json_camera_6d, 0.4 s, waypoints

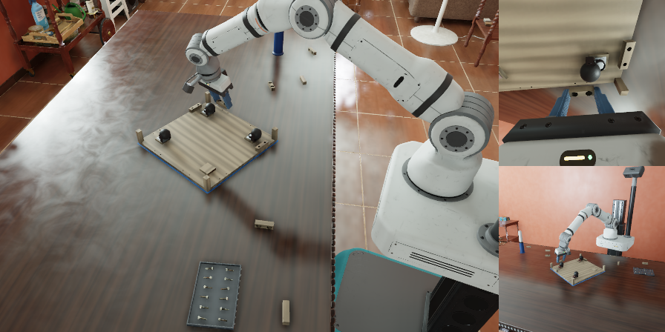R -88 -213 1287, 22 52 83, -74 -46 49, 46. Base. Camera 776, 0 -73 -68
{"arm": {"position": [-0.088, -0.213, 1.287], "rotation": [-0.631, 0.723, -0.281, -0.742, -0.458, 0.489], "gripper": 0.046}, "base": [0.000, 0.000, 0.000]}

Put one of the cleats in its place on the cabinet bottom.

{"arm": {"position": [-0.087, -0.211, 1.289], "rotation": [-0.631, 0.723, -0.281, -0.742, -0.458, 0.489], "gripper": 0.039}, "base": [0.000, 0.000, 0.000]}
